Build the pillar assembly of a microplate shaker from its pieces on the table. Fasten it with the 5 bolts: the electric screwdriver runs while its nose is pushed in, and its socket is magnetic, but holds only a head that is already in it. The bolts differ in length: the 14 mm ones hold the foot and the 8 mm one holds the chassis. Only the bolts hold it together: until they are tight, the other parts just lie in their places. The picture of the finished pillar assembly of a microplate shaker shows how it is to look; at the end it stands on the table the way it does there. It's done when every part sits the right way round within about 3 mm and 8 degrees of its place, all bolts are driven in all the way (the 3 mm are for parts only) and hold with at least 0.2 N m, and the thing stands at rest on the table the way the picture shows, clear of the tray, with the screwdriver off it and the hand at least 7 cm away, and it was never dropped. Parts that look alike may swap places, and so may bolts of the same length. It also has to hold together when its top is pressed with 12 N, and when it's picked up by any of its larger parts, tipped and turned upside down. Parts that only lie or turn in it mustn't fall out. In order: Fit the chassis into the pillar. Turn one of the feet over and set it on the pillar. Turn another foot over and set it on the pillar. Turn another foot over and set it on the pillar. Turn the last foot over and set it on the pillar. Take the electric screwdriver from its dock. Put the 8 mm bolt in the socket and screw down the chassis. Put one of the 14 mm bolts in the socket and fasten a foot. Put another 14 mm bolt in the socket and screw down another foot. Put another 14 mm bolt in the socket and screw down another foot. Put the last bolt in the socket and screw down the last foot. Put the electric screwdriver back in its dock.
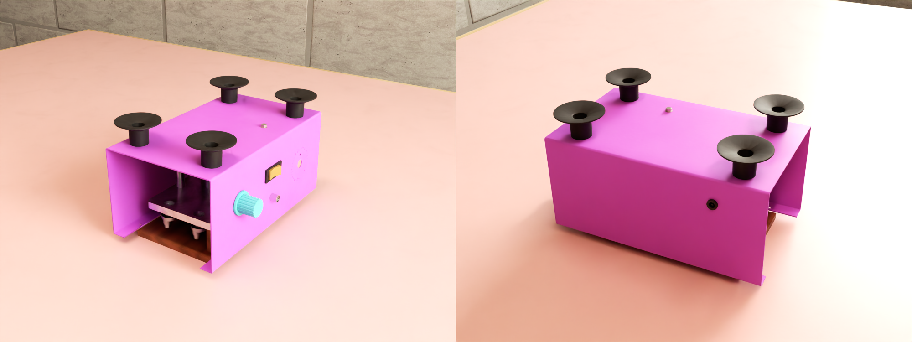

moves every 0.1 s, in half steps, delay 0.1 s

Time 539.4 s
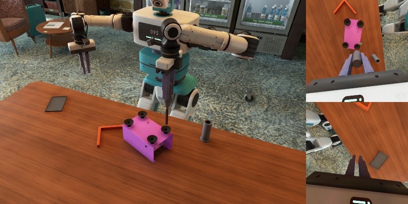C536 R411659536500600500410500455013e391608607 L517634442500600500548500588032e588587456

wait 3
B500500502
R503500492500498500500 L509498501500498500500 B500500512
R508500476500494500500 L526498500500494500500 B500500528
R516500460502490501500 L548498499502490501500 B500500545
R521500452502488501500e497494444 L559500499502488501500e552506519 B500500557
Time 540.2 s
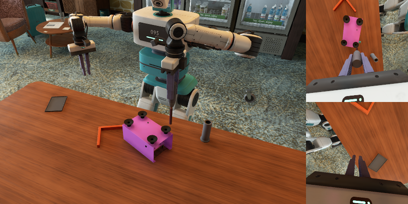C536 R413659529501600500413500450013e389609599 L524634442500600500543500590032e594588459

R523498456500488500500 L556500505500488500500 B500500564
R519498470499492502500 L540498508500490500500 B500500565
R510500485499496502500 L518496504 B500500560
R497500501498500499500 L497496498501500498500 B500500550
R484500518498504499500 L476498492501506498500 B500500536
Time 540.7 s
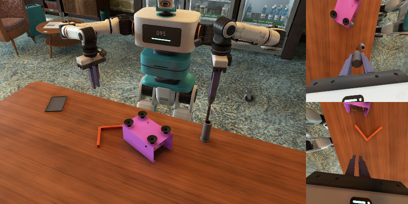C536 R432659496500600501433500426013e389608556 L565634449499600500512500599032e628590484

R473502532498510499500 L456498487498510499500 B500500519
R466502540500514500500 L444498484498512499500
R467500541500512500500 L446498485500512500500
R476500530500508500500 L461498487500510500500
R490500515 L481498493
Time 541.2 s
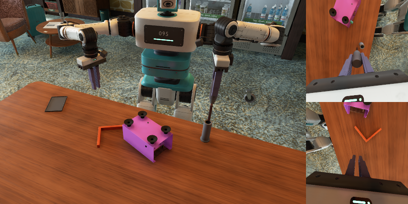C536 R431659498500600500432500427013e387608557 L563634448500600500514500599032e625588485

R497500505
R499500502
L499498502
hold
hold
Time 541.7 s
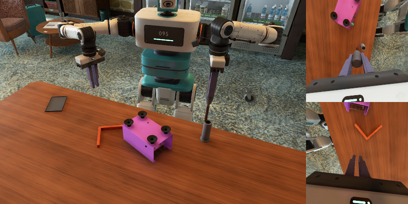C536 R429659500500600500431500428013e387608560 L560634447500600500516500599032e623587484

hold
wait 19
L505500510
L512500522
L522506537
L529516549
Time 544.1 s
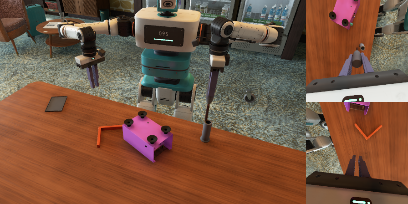C536 R429659500500600500431500428013e387608560 L561634449500600500516500599032e625588485

L526520542
L518518528
L509512513
L504504505
hold
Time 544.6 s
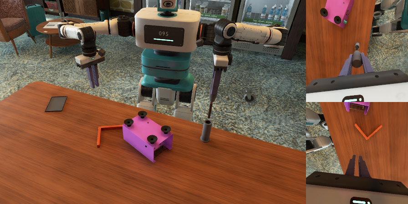C536 R429659500500600500431500428013e387608560 L567639458500600500516500599032e632591490

hold
hold
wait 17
L500504500
L497514501
L497530501
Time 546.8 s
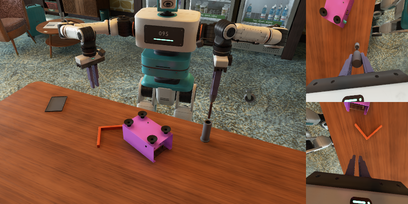C536 R429659500500600500431500428013e387608560 L567640458500600500516500599032e632591490

L497548498
L498562499
L500568500
L502570501e508520505
L501572503
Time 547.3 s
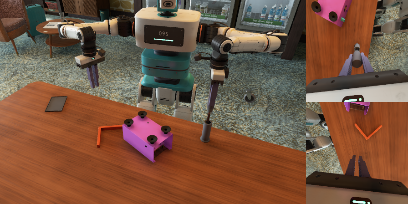C536 R429659500500600500431500428013e387608560 L566655458500600500516500599032e634597490

L499564502
L499550502
L499536502
L499524502
L500514500
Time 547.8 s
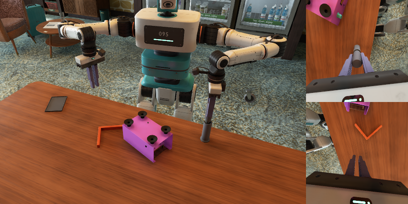C536 R429659500500600500431500428013e387608560 L566669459500600500516500599032e635602490

L500516500
L500520500502500501534
hold
hold
hold
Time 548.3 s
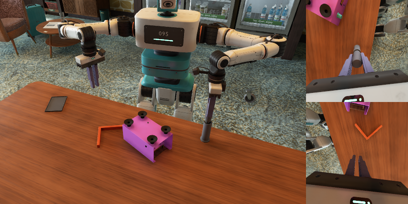C536 R429659500500600500431500428013e387608560 L566669458500600500516500599032e635602491

hold
hold
hold
hold
hold
hold
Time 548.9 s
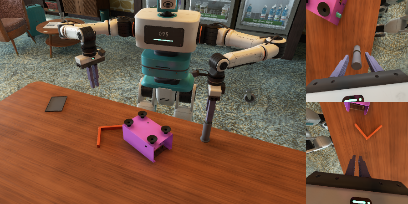C536 R429659500500600500431500428013e387608560 L566672458500600500516500599066e635603491

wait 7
L500498500
L499490502
L499476502
L499456502
L500436500
